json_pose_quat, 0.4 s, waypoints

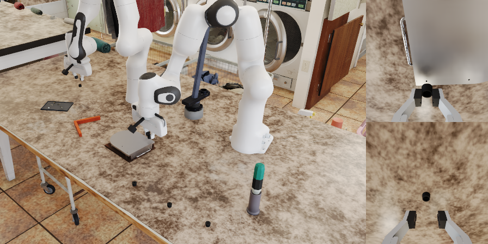R 177 -745 58, 0 0 -100, 12 -99 0, 33. L 365 38 70, 0 0 -100, -11 -99 0, 16. Camera 1308 1005 924, -67 -55 -51, -64 77 2
{"right": {"position": [0.177, -0.745, 0.058], "rotation": [0.002, -0.998, -0.062, 0.000], "gripper": 0.033}, "left": {"position": [0.365, 0.038, 0.070], "rotation": [0.001, 0.999, -0.054, 0.002], "gripper": 0.016}}

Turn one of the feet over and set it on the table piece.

{"right": {"position": [0.178, -0.745, 0.058]}, "left": {"position": [0.367, 0.039, 0.057], "gripper": 0.000}}
